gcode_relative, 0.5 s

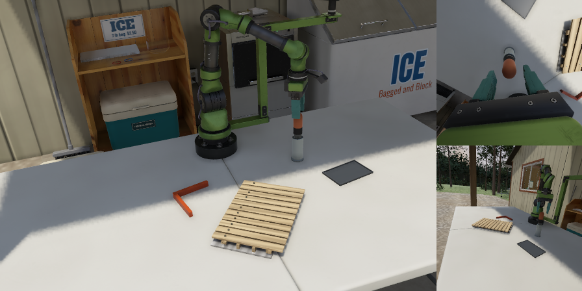R 199 262 959, 1 1 -100, 80 -60 0, 58. Camera 1477 -346 1622, -85 20 -49, 27 96 -8

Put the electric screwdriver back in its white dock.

G91 G1 X-0.4 Y0.8 Z26.1
